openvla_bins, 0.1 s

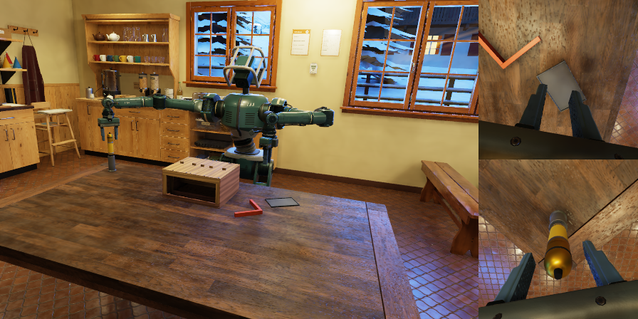R -774 -128 1833, -5 96 27, -75 14 -65, 64. L 134 8 1483, -4 96 27, 48 -22 85, 30. Base. Camera 1369, 5 -96 -27

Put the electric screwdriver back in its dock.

129 115 125 128 128 128 158 128 128 128 128 128 128 70 128 128 128
